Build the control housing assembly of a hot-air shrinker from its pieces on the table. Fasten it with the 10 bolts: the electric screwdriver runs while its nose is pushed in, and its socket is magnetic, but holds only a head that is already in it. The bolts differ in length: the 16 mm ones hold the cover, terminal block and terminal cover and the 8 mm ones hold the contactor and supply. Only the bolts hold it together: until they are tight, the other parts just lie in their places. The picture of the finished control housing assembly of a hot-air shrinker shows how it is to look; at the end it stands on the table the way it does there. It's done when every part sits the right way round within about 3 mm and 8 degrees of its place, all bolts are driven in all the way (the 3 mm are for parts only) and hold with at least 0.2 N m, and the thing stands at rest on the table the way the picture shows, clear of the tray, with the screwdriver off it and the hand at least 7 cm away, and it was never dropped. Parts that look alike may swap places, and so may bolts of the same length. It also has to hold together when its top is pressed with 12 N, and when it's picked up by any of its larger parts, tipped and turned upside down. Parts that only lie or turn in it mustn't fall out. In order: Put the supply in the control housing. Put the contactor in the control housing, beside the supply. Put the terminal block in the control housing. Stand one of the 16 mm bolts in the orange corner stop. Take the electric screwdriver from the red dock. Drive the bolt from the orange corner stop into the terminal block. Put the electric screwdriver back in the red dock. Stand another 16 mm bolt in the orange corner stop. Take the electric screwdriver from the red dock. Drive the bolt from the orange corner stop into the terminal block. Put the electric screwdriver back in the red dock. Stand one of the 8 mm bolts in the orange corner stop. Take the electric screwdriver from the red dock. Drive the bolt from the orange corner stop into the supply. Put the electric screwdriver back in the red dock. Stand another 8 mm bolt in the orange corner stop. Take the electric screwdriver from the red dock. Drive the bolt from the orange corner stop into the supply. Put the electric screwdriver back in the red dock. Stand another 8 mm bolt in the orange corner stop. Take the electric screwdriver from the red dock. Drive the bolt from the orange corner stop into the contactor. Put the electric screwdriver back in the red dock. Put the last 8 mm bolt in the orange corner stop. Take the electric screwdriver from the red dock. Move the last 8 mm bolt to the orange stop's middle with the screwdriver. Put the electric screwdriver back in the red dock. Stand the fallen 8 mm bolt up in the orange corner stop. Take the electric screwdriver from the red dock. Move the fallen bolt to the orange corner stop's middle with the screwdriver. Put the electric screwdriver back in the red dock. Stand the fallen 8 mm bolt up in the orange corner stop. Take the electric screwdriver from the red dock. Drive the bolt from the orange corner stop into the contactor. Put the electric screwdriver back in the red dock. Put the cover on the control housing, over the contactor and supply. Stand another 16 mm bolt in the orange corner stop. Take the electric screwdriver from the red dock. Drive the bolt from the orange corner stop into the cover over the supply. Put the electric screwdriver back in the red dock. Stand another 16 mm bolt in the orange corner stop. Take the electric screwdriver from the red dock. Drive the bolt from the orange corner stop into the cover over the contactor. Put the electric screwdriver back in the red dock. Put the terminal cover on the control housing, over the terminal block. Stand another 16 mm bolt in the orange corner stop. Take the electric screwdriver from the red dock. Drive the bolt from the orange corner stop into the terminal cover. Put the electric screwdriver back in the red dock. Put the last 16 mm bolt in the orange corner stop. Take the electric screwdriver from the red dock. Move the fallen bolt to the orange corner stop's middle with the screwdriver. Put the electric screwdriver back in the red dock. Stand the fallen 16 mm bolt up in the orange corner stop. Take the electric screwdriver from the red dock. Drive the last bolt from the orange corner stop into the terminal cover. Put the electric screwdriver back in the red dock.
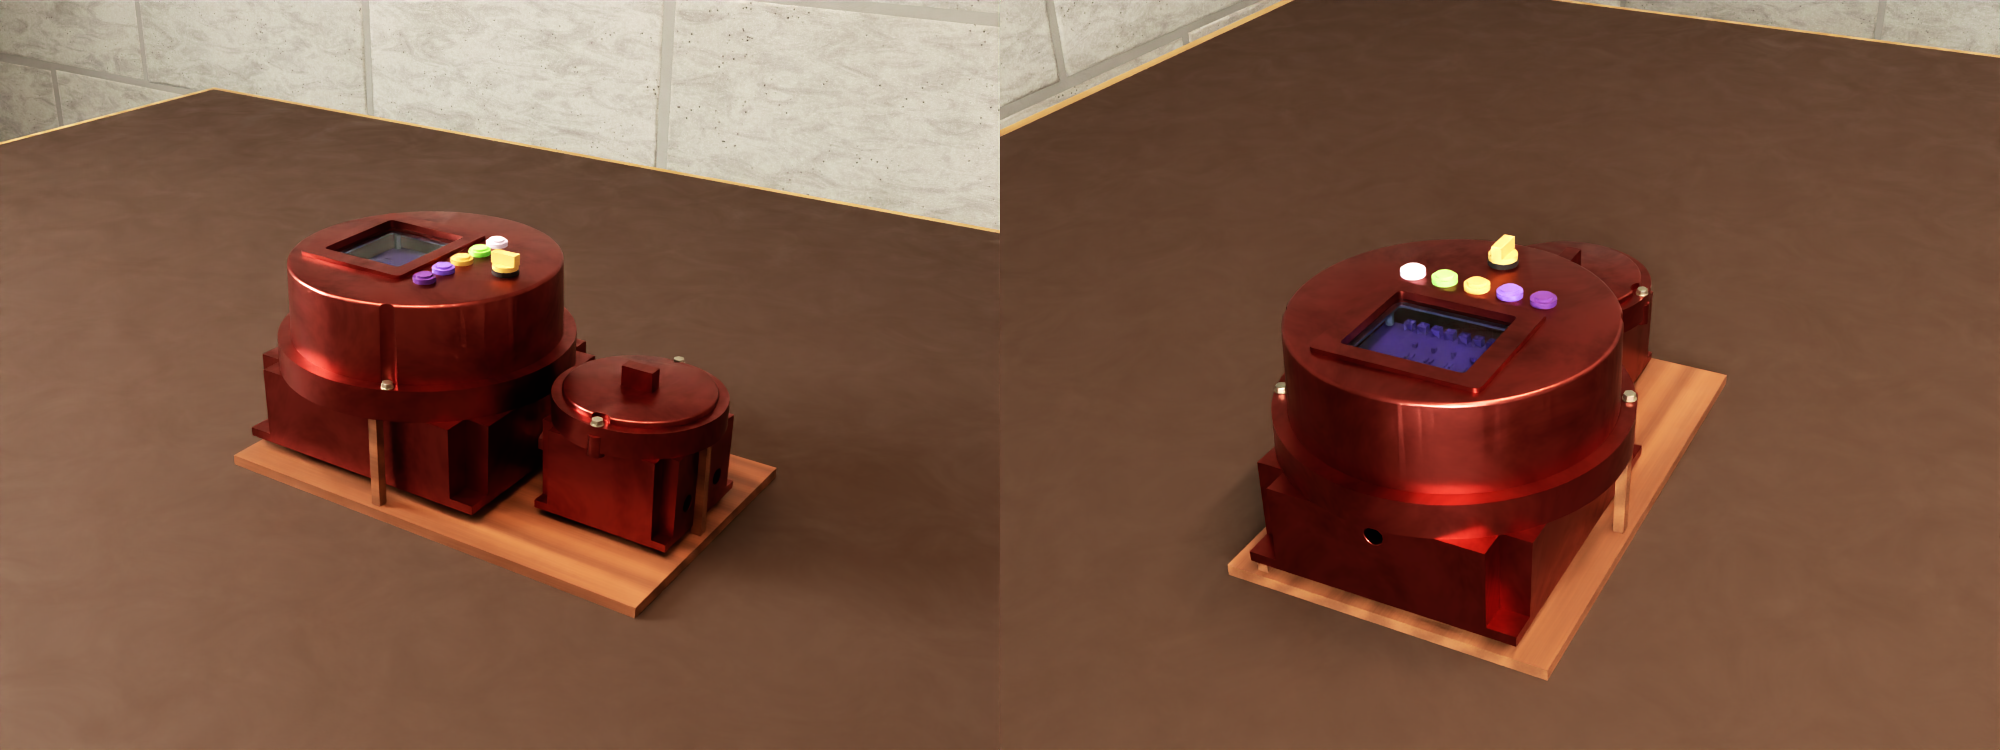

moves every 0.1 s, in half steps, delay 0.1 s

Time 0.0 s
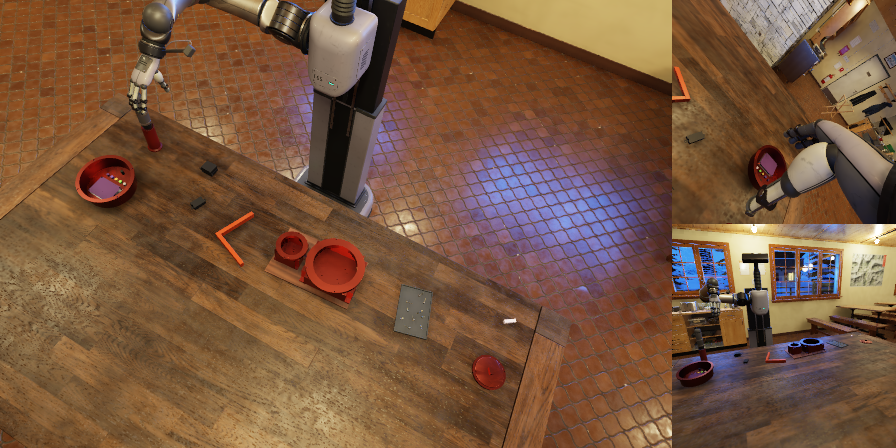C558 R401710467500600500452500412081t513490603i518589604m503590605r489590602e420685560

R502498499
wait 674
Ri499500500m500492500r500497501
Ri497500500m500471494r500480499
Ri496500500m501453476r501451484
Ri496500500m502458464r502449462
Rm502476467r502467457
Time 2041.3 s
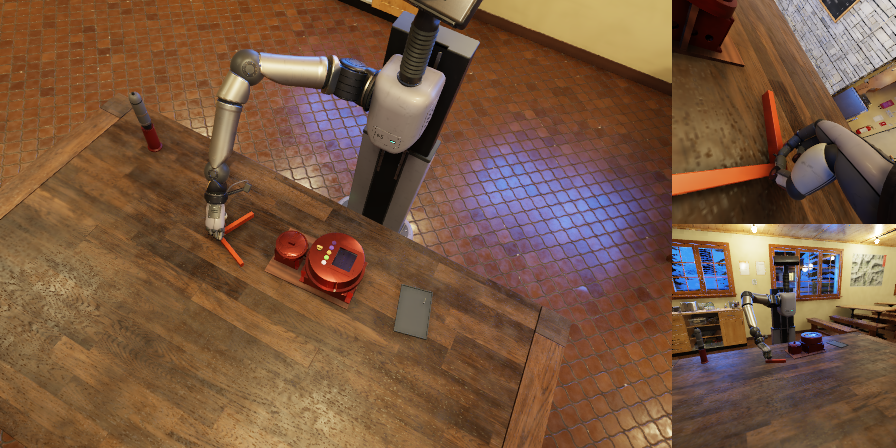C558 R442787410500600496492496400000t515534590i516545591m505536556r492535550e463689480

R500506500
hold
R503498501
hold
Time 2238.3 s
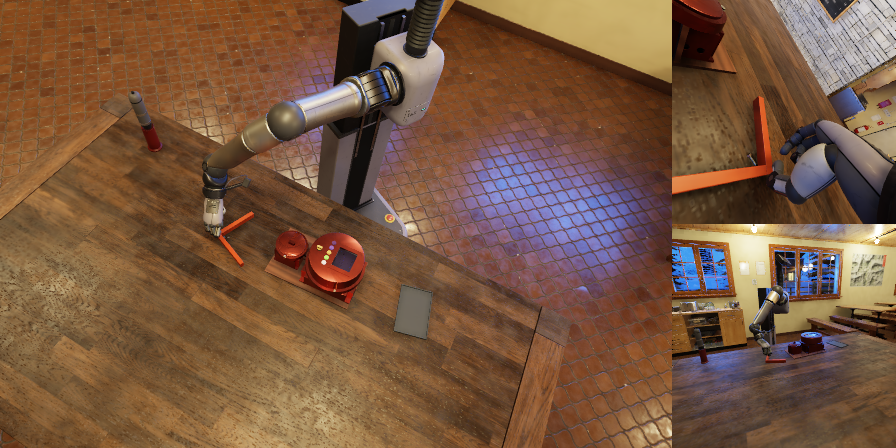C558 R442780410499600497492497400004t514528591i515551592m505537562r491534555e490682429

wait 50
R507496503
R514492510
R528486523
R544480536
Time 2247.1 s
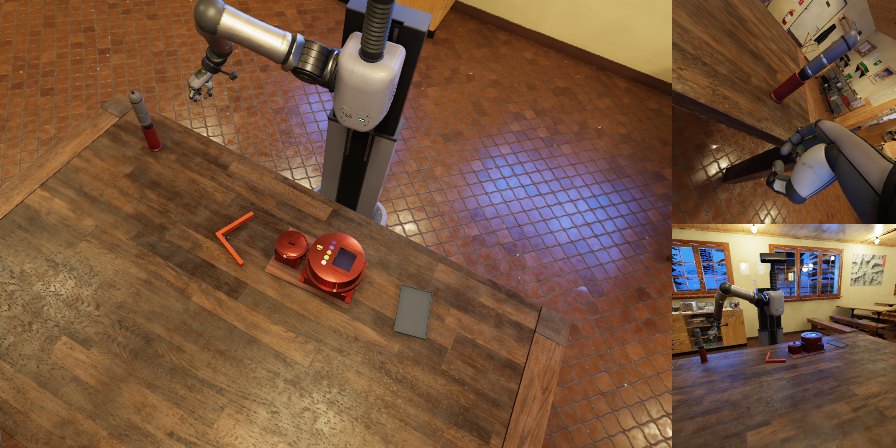C558 R411773539497600498415496448004t514528591i515551592m505537562r491534555e439672507

B502493459
B501495468
B501496477
B501498486
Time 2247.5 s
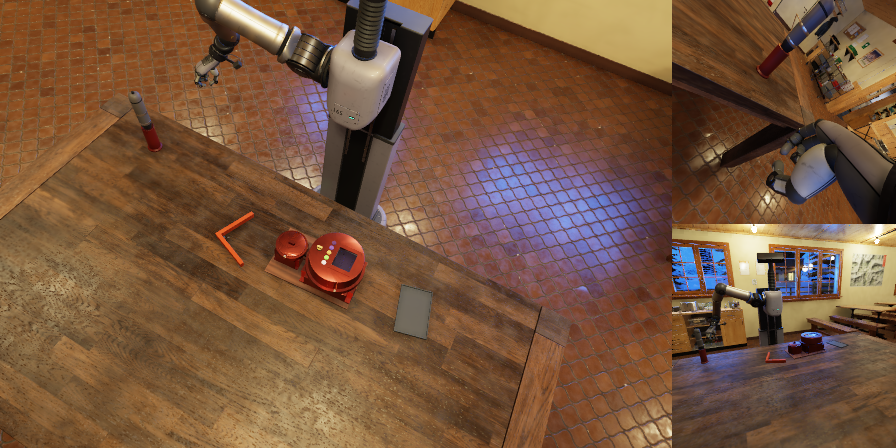C558 R414773555497600499409497458004t514528591i515551592m505537562r491534555e437672521

hold
hold
hold
hold
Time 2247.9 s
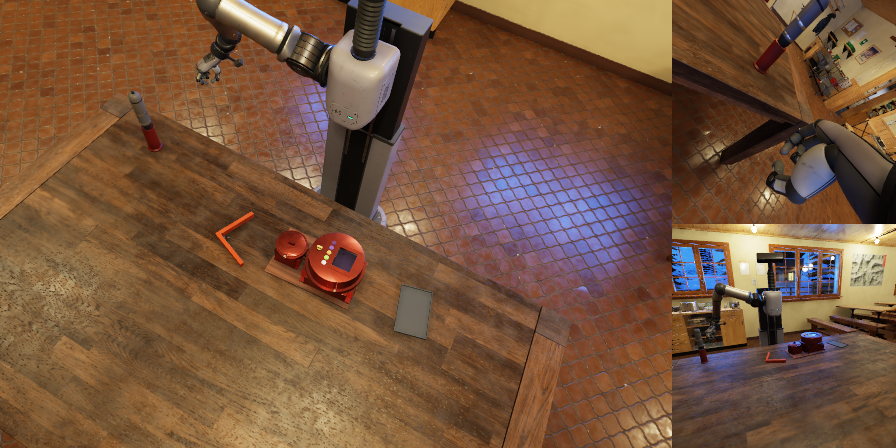C558 R414773557497600499409496460004t514528591i515551592m505537562r491534555e437672524

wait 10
Rt500499502i499502503m500500502
Rt500491509i499512510m500501512r500499507
Rt500477514i500525514m499515532r499504527
Rt501467511i500532509m497541540r498529545
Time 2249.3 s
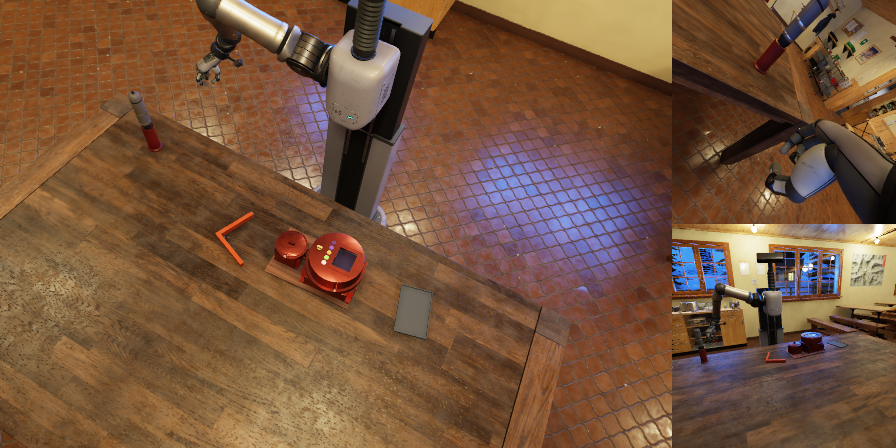C558 R414773557497600499409497460012t514523596i514558599m505536570r492533559e437672524

Rt500473504i504525502m499549529r497551539
Rt498484499m500534511r498550520
Rt498492498i503504499m500519500r501528503
Rm500508499r501513498
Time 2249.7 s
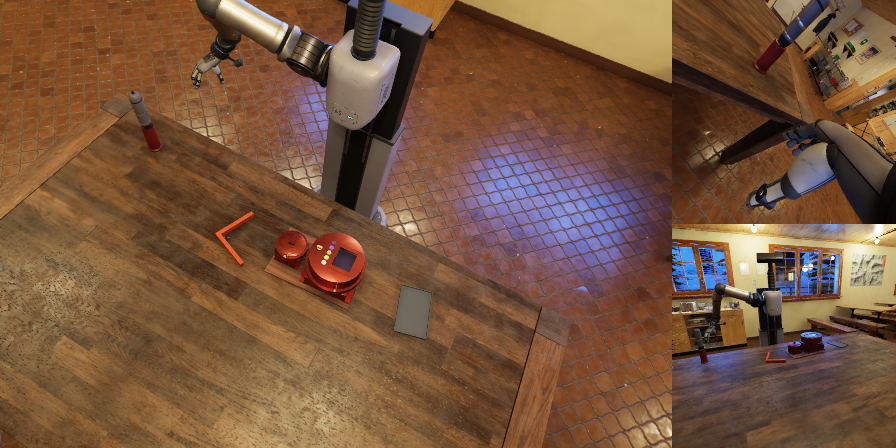C558 R414773557497600499409497460079t514493604i517586605m503583606r489581604e437672524

Rr501506499
hold
Rm500501500
hold
R500498496497500499500
R496496490494502499500
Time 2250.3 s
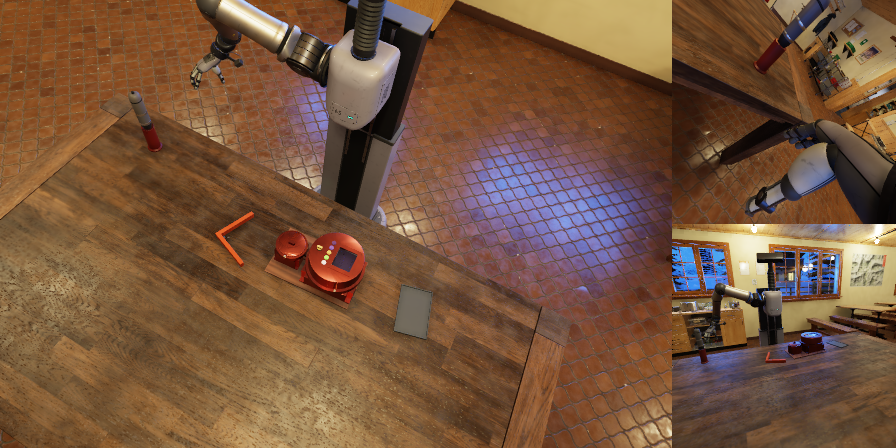C558 R414773557497600499409496460081t513489603i518589604m503589605r490590602e437672524

R489494483489504497500t500501500i500499500m500499500r500499500
R483488473482506497500
R476486465474508495500t500502501i500499500m500498500r500498500
R469482458468510494500
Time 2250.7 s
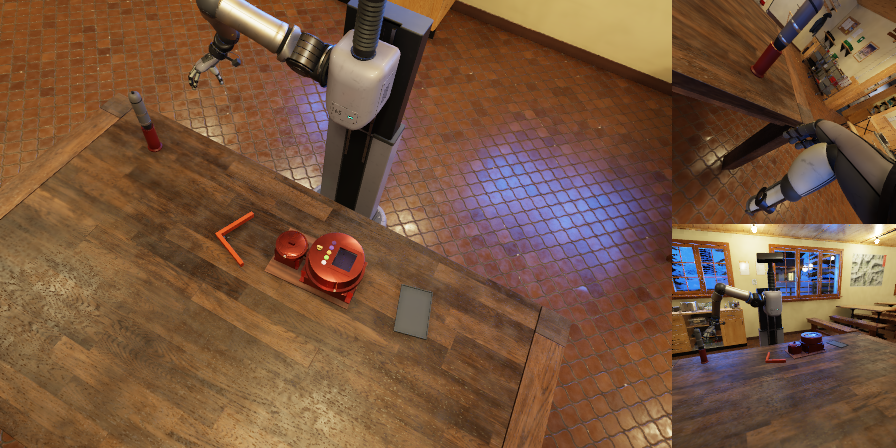C558 R413772555498600493408495462081t513490603i518587605m503589605r490589602e437672524

R466482453464512494500t500503501i500498501m500497500r500498500
R464482449463514493500t500502501
R464482449461514494500t500504501i500496501m500499500r500497500
R464482449461514494500t500508502i500494501m500499501
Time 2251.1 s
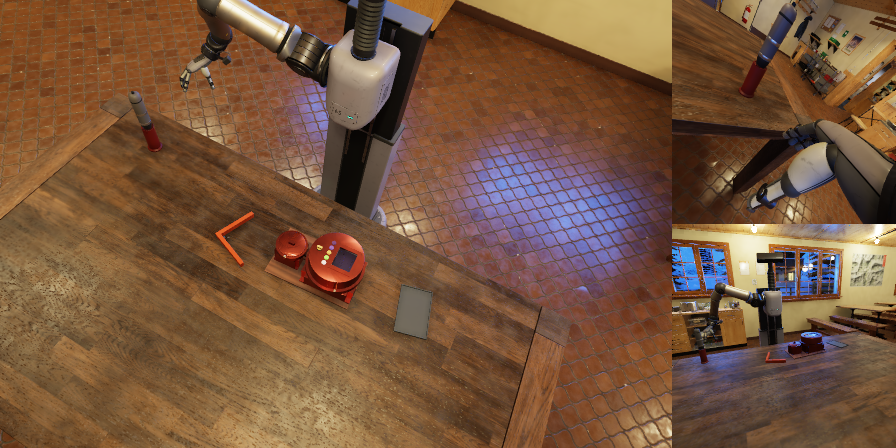C558 R407769546500596472405491470081t513493604i518587605m503586605r490587602e437671524

R464482449461512494500t500514503i500492502m500497501r499497500
R467482450463512493500t500522502i500488502m500494501e496510500
R468482449463512493500t500520501m500494500r500498500
R468484449463514493500t501526498i499486500m500492500
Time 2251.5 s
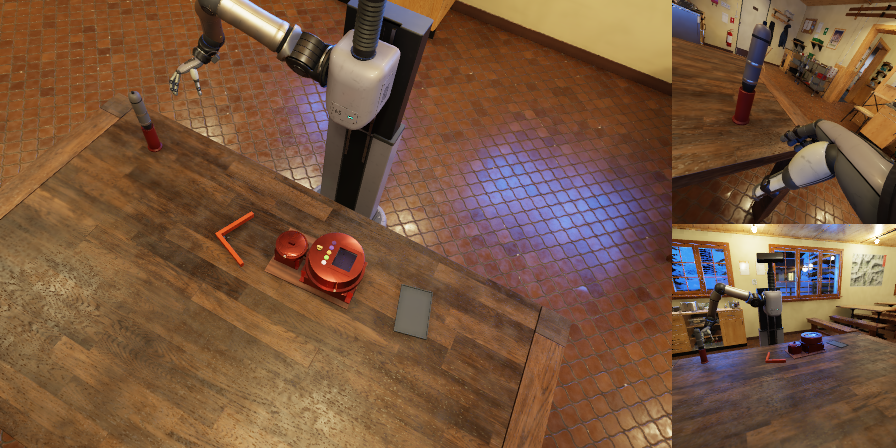C558 R400766537500586449403489480062t513506607i518578607m503583606r489584602e437672526

R468484449461514494500t501513498i499493499m500495500r500498500e497514507
R467482450461514494500t501510496i500493498m500493499e496518500
R465482451461512494500t499481499i501506498r500490500
R466484448461512494500t499471499i501515498m500505499r500498500
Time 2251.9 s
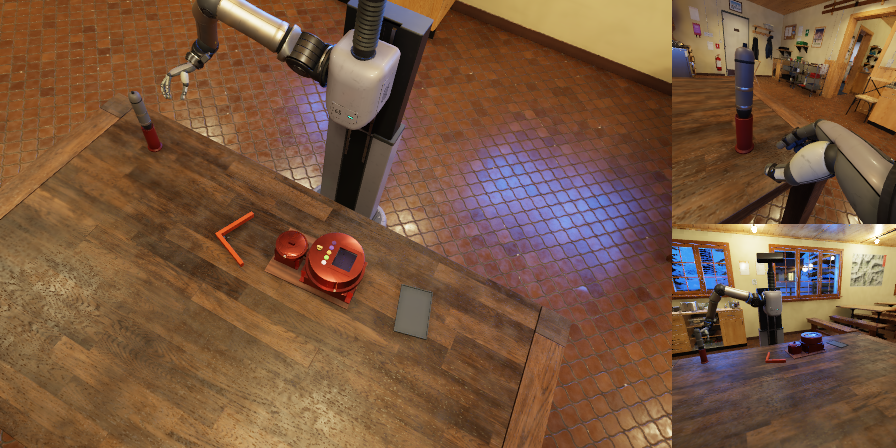C558 R393763527499572430401490491030t514527605i517565607m503575606r489582602e437674526

R465484447461514494500t499473500i500516499m500508500r500501500
R466484448461514494500e495516508
R466484448463514493500
R467484450463512493500e493520500
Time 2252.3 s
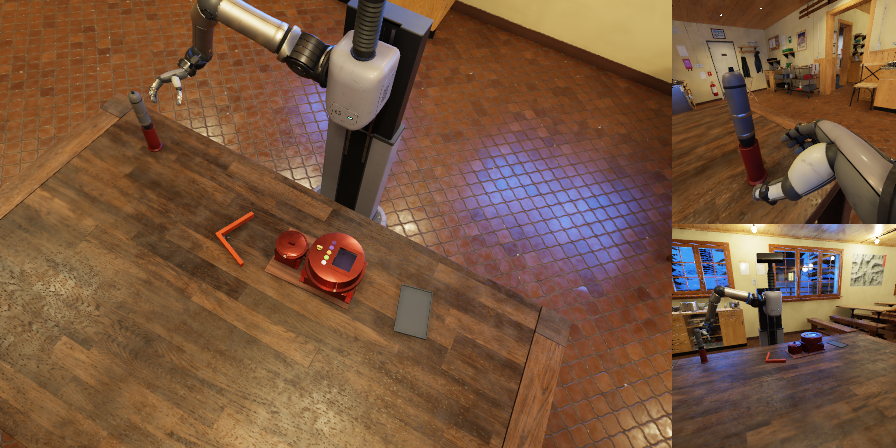C558 R386759518495553415400492502067t513500605i518580605m503580605r489580603e436677527

R468486452464512494500
R473488456466512495500
R479488462474510495500
R485490472481508495500
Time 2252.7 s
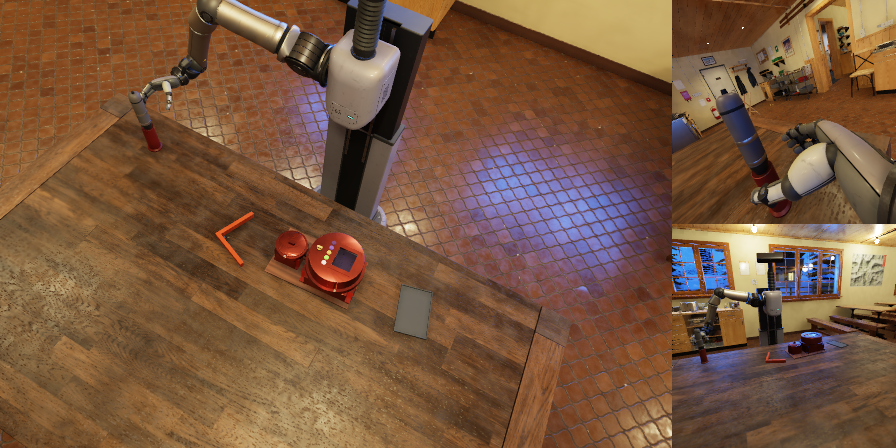C558 R380756509490532406401497510070t513498605i517581605m503581605r489580603e436680528

R490492480487504498500e498508497
hold
hold
hold
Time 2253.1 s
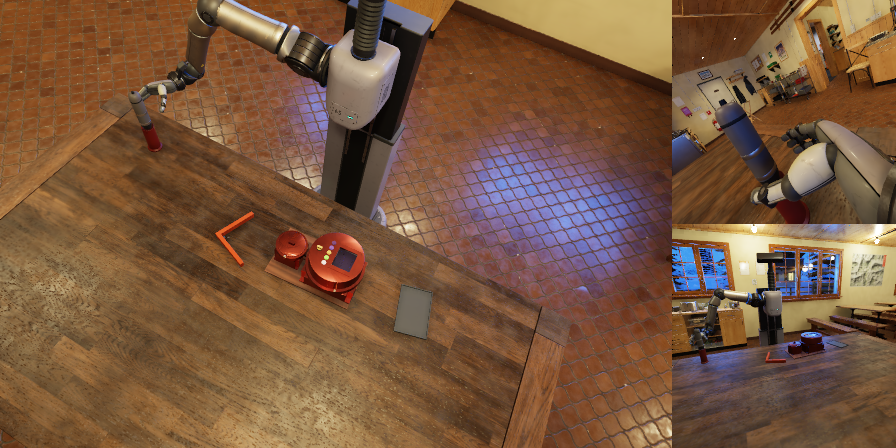C558 R377755505487523404401500514070t513498605i517581605m503581605r489580603e435681528

hold
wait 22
R501498497
R500498488499500498500
R498498478
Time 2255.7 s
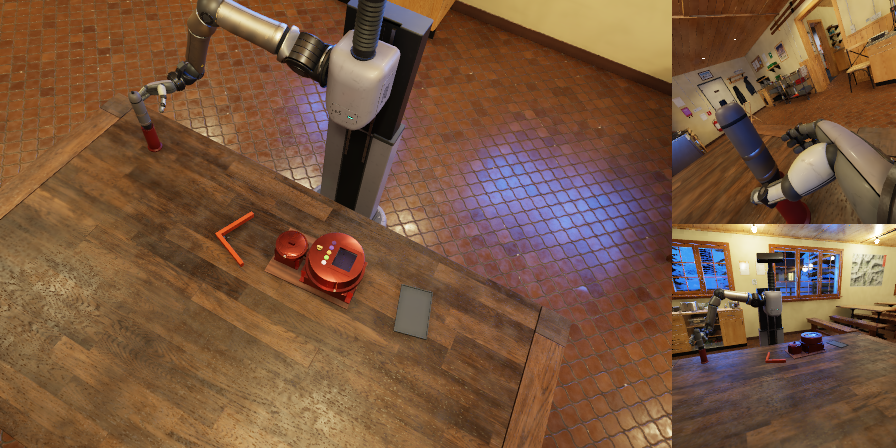C558 R377755505487523404401500514070t513498605i517581605m503581605r489580603e435681528

R495498461500500496500
R492500449500500496500
R491500444
R492500446499500498500
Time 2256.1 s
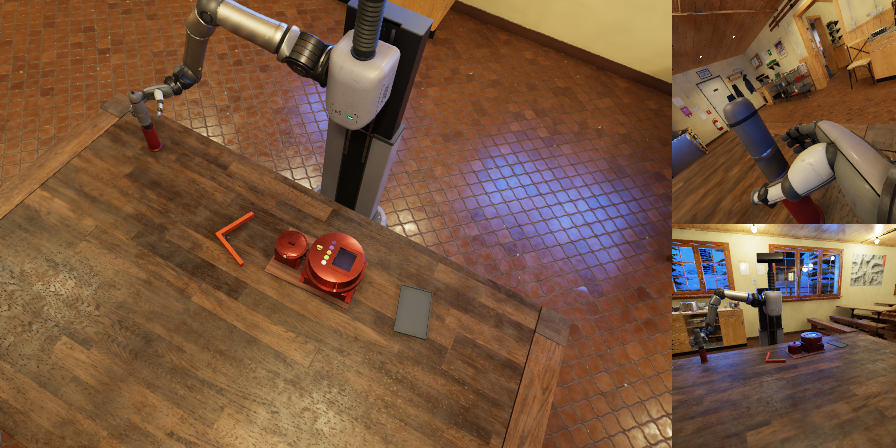C558 R376755498487523403401503514070t513498605i517581605m503581605r489580603e435681527

R493498450
R497496453
R497496457
R497496462
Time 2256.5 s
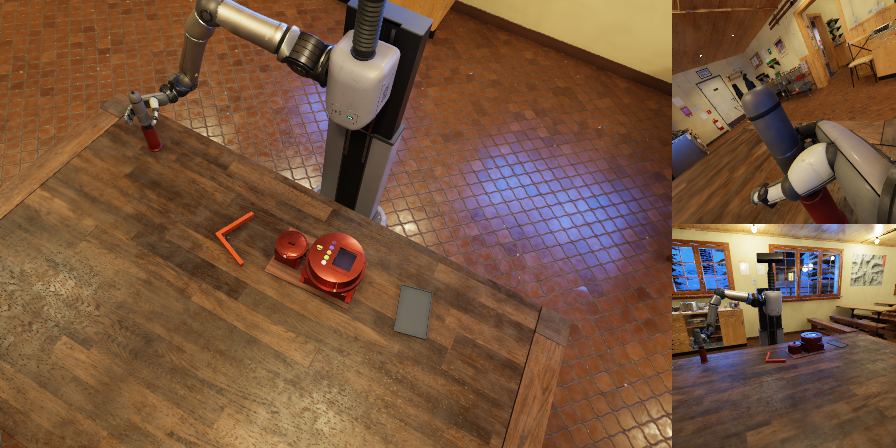C558 R374755489487522403401503514070t513498605i517581605m503581605r489580603e435681527

R498498473
R500498486
hold
Rt500502500i500497500m500497500r500499500
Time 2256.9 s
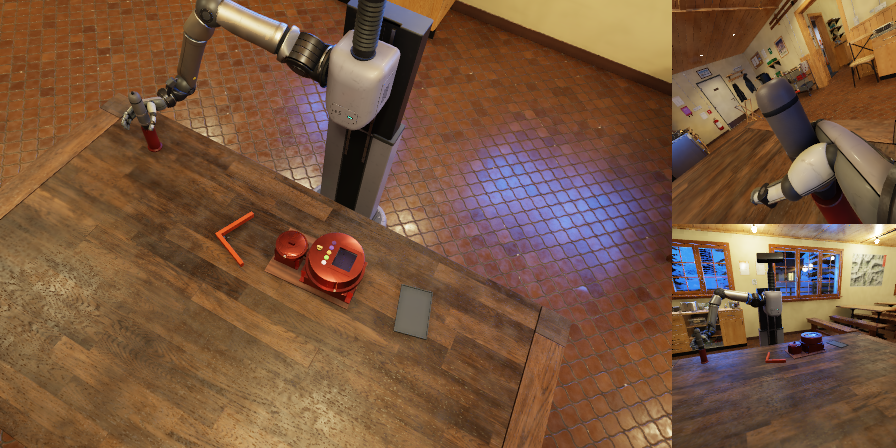C558 R374755485487522403401503514070t513498605i517581605m503581605r489580603e435681526

Rt500511500i500488500m500489500r500490500
Rt500512500i500488500m500488500r500489500
Rt500506500i500497500m500499500r500494500
Rt501517499i500491500m500495500r500496500
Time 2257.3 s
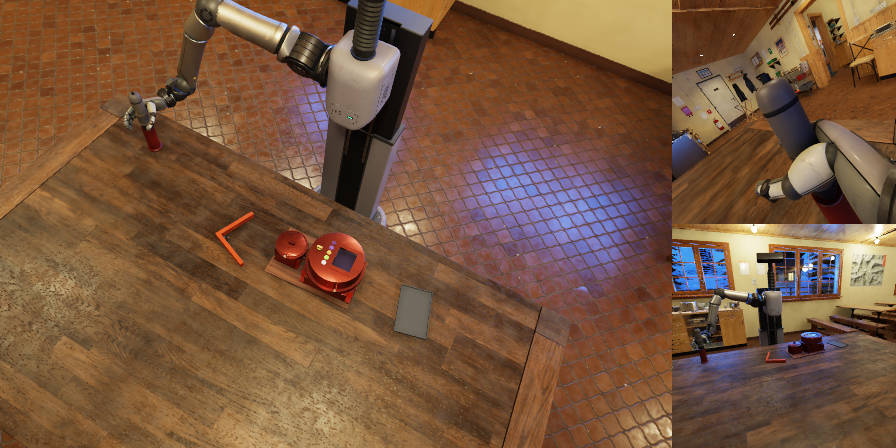C558 R374755485487522403401503514050t513508605i517570605m503571605r489571603e435681526

Rt502529494i500484498m500491499
Rt502531492i500481497m500488498
Rt499490500i500505500m500500501
Rm500504501
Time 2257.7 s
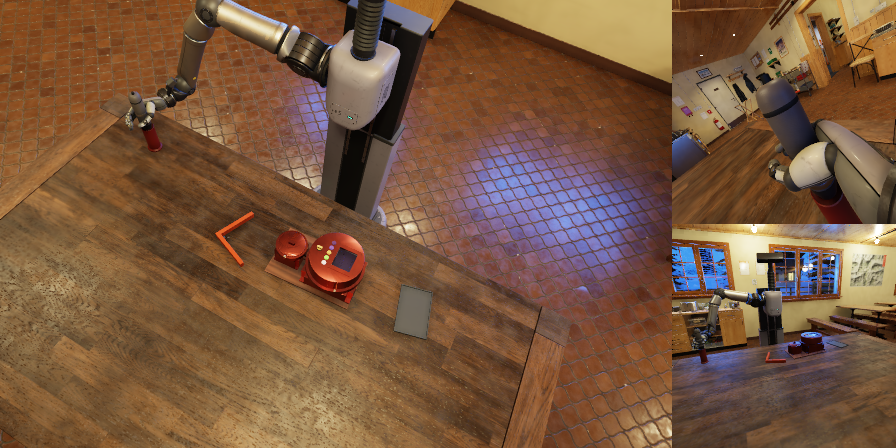C558 R374755485487522403401503514011t514535600i517555603m503563604r489569603e435681526

Rt499477504m500505501
hold
hold
Rt500504500i500497500m500497500r500497500
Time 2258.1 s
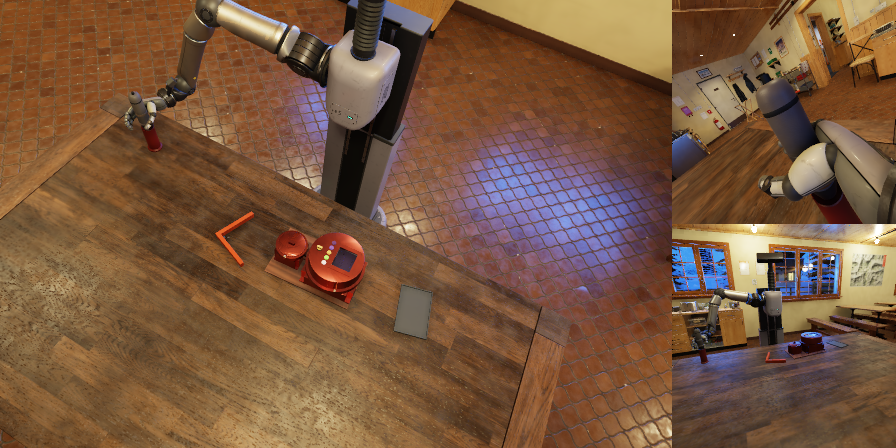C558 R374755485487522403401503514045t513511604i517568605m503568605r489569603e435681526

Rt500505500i500498500m500499500r500495500
Rt500515498i500493499m500497499
Rt502525494i500487498m500494498
Rt502528492i500484497m500491498
Rt499491502i500502501m500499501
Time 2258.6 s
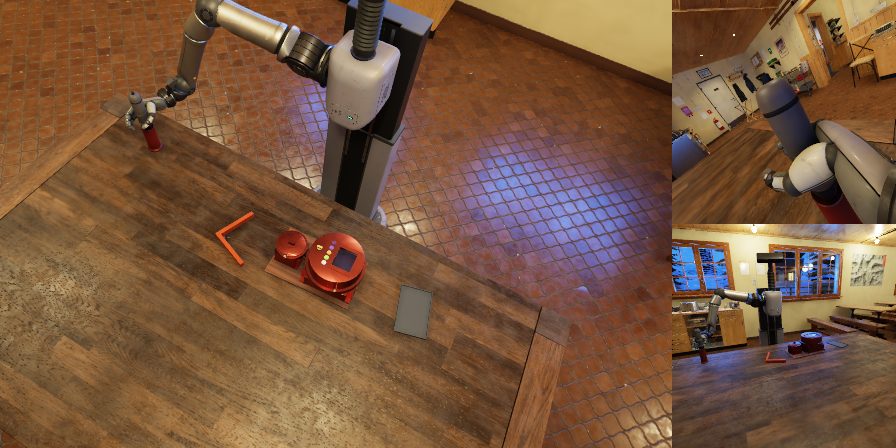C558 R374755485487522403401503514025t513525603i517561604m503564604r489564603e435681526

hold
hold
hold
hold
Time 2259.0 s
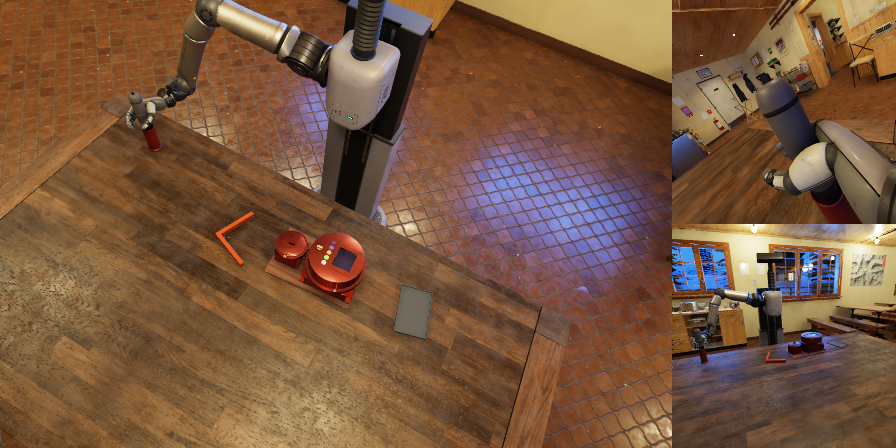C558 R374755485487522403401503514031t512519604i517562605m503563605r489564603e435681526

Rt500502500i500498500m500497500r500497500
Rt501506500m500499500r500496500
Rt501513498i500494499m500497499
Rt502519495i500490498m500495499
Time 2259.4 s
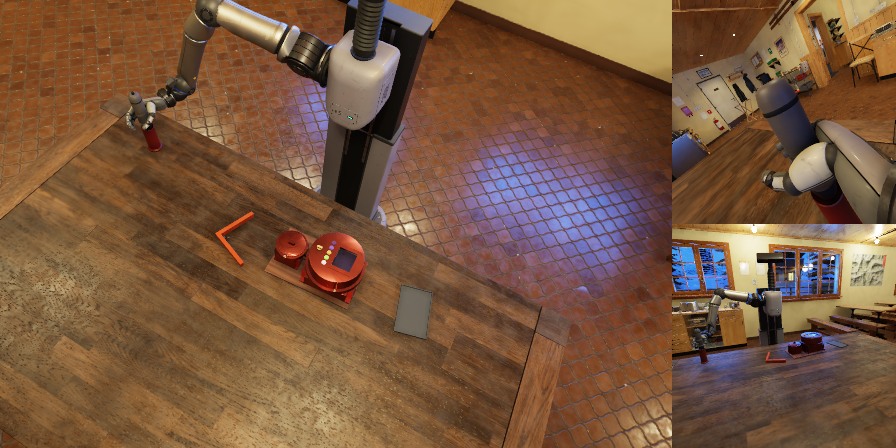C558 R374755485487522403401503514029t513520605i517561605m503561605r489561603e435681526

Rt500501500i500498500m500498500r500497500
Rt500496501m500501501r500497500
Rt500499501i500500501m500499500r500494500
Rt501513496i500492498m500496499
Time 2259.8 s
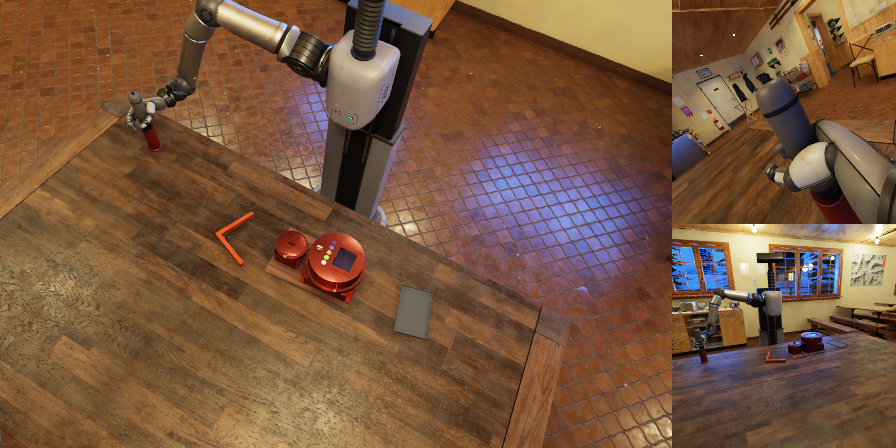C558 R374755485487522403401503514020t513526604i517557605m503559605r489558603e435681526

Rt502525490i500485495m500492497
Rt503524488i500485494m500491497
Rt501512495i500492498m500494499r500497500
Rt502510495i499490496m500496499
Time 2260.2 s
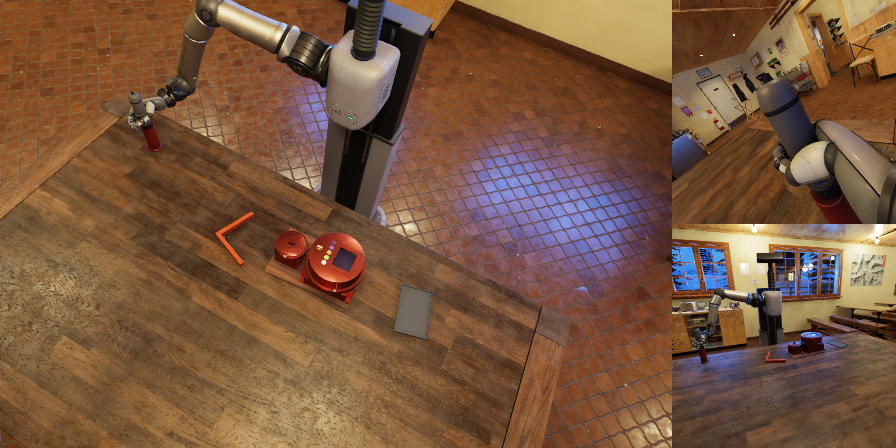C558 R374755485487522403401503514000t514543598i518548603m503551602r490554603e435681526

Ri499489496
Rt503513494i499486494m500496499r500496500
hold
Ri498486494
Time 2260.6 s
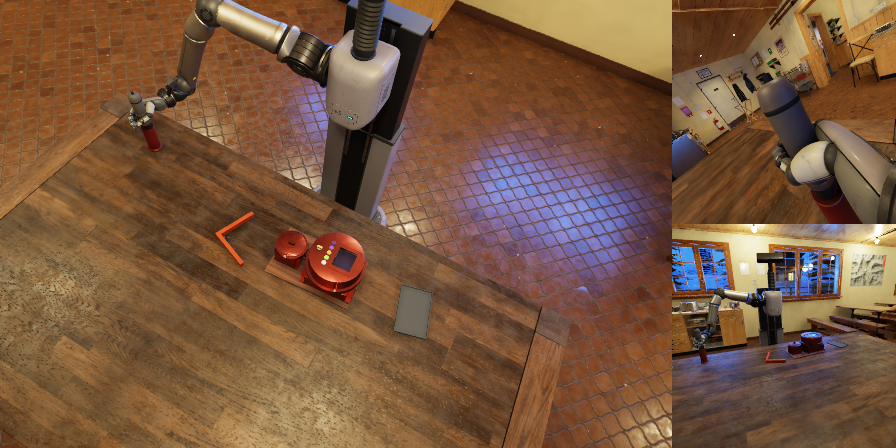C558 R374755485487522403401503514000t513543598i519547603m503547602r489550603e435681526

Rt503514493i498486494m501497500r500498499
hold
Ri500484493m500497499r500498500
Rt504515492m500496498r500498500
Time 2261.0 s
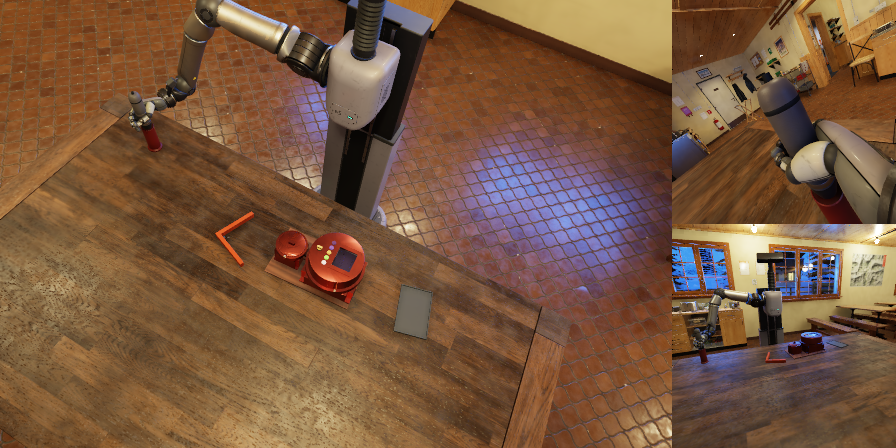C558 R374755485487522403401503514000t513543599i520545603m504546603r489547602e435681526

hold
Rt504516492m500497499
hold
Rt504514493i496488494
R500488500t504510496i496490496m500499500
R500474500t504507497i495492497m500501500
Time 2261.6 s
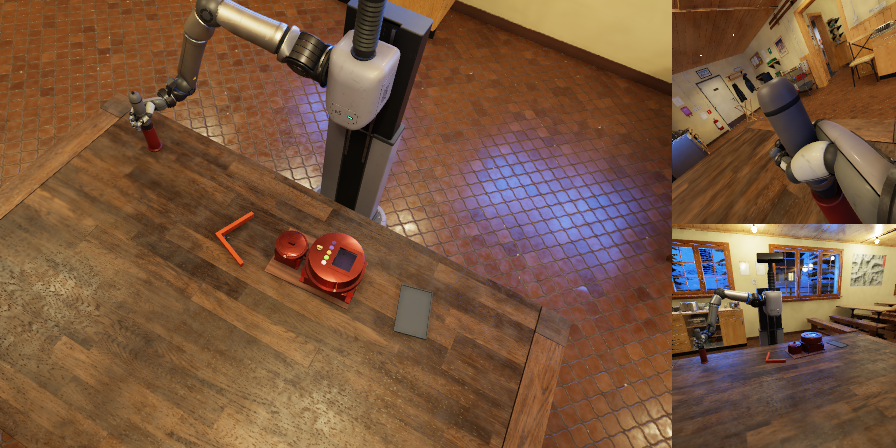C558 R374755485487522403401503514000t514544599i522543603m503545602r489546602e435681526

R499452498500500500500t503506498i494493497
R502434499t504505498i497493497m500501500e510444459
R504422500t506504499i499493497r500498499
R504416500i500494498m500501501
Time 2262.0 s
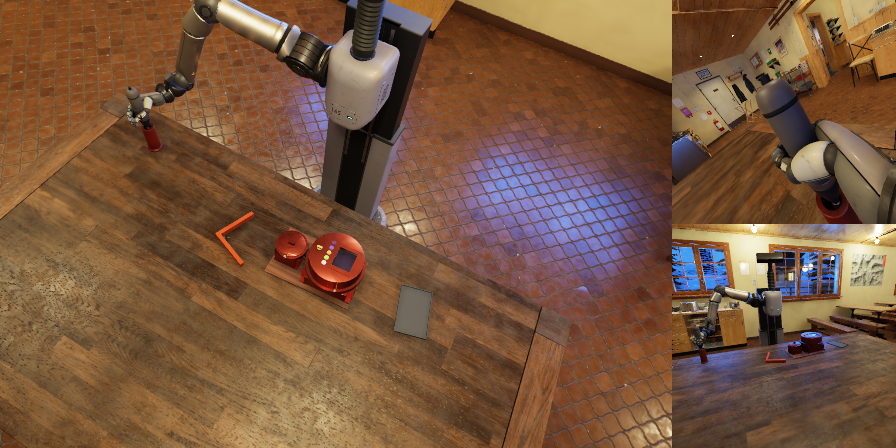C558 R373748485487522403401504514000t512543600i517546604m503546603r489546602e436675523

R503416501t506503500e521436450
R502418499r500501500
R502434499r500501501e519456458
R503450498
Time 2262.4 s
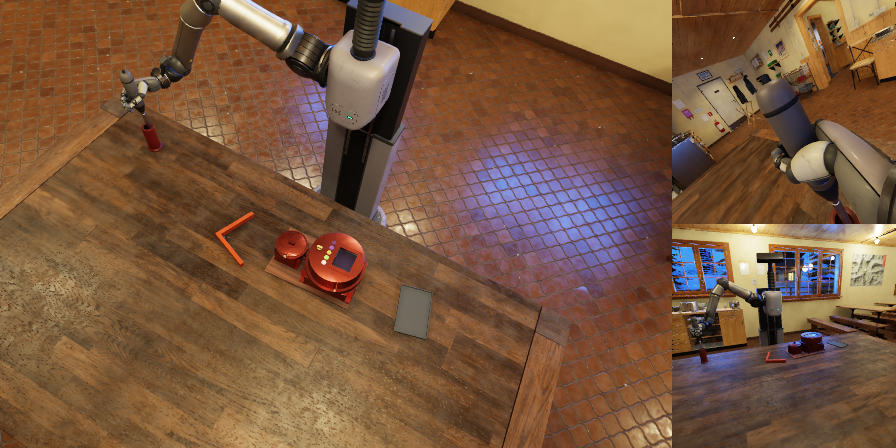C558 R374734485487522403401504514000t513541600i518546604m503547604r489544601e439663514

R503470501t506503499r500499500
Rr500498499
hold
R503496501503500501500
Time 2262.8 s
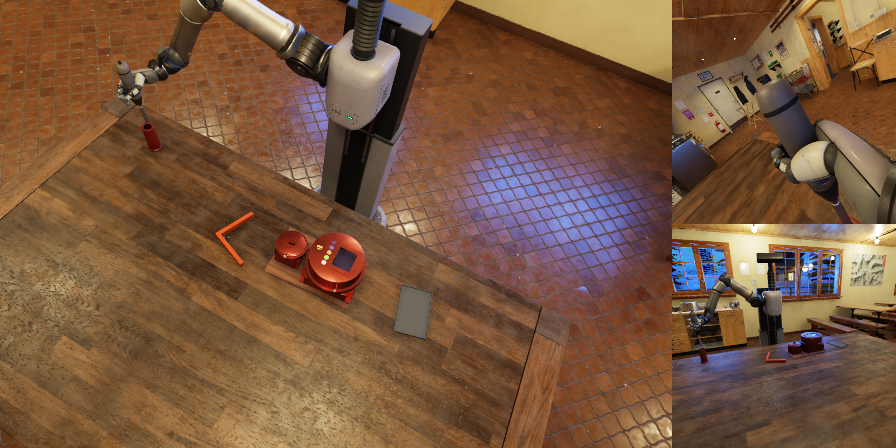C558 R374728485487522403401504514000t513541600i518546604m503547604r489545602e442658511

hold
Rt506503499m500501500r500501501
hold
Ri499492497
Ri499493497r500499500
hold
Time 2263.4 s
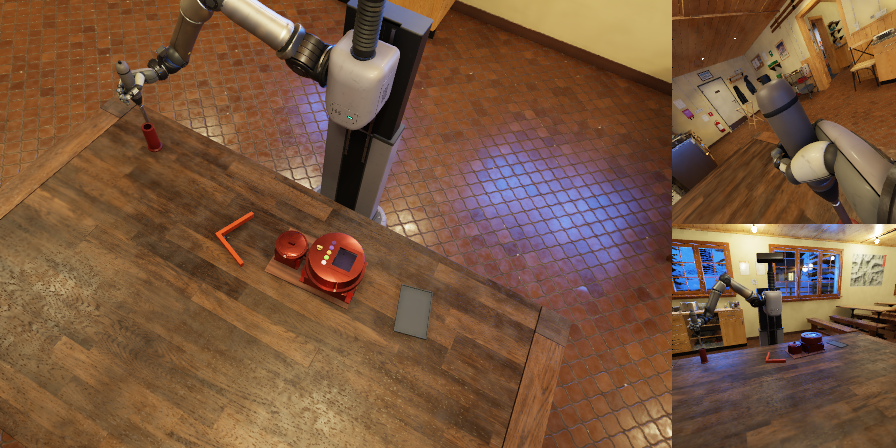C558 R374728485487522403401504514000t513541600i518546604m503548604r489544602e442658511

hold
Rr500501500
hold
Rt507504499
Rr500499499
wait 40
R505496497
R510492486
R521486473501498502500
R537480453501496502500
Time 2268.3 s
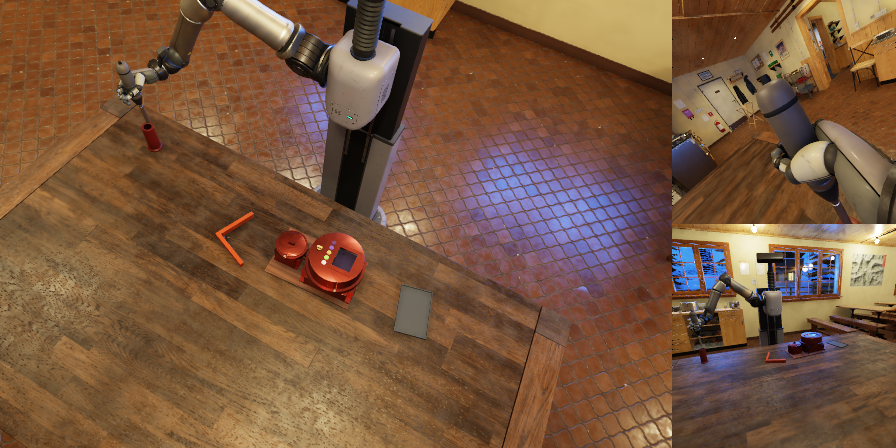C558 R374728485487522403401504514000t513541601i518546604m503548604r489544601e442658511

R552480435501494502500
R563486419500492500500
R571494409500490500500
R576506406500490500500
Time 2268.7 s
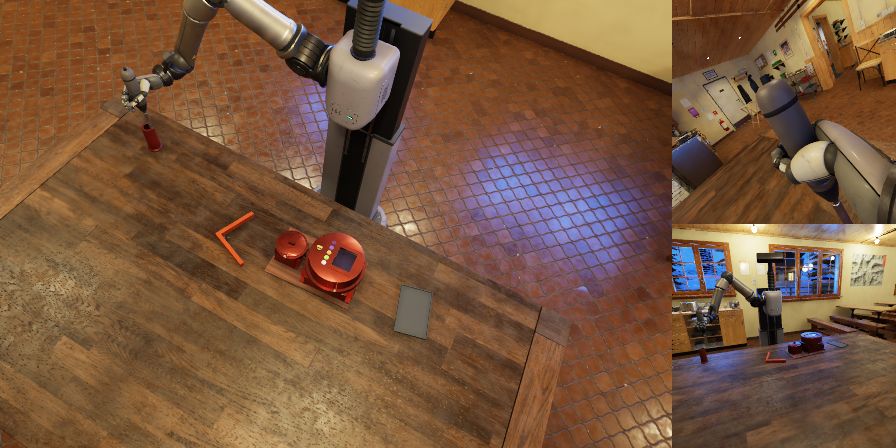C558 R381725474490522403401503511000t513541601i518546604m503548604r489544601e445653507

R577516408500490500500
R575526409500492500500
R573530410499492503500
R572530408499492503500
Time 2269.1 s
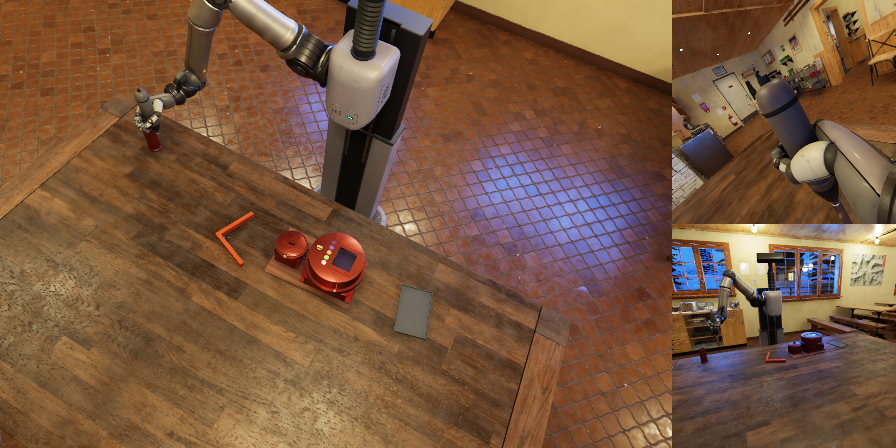C558 R394728457495521402400503506000t513541601i518546604m503548604r489544601e447652502

R571526406501490502500
R573520405500490500500
R577516405500490500500
R581516407500492500500
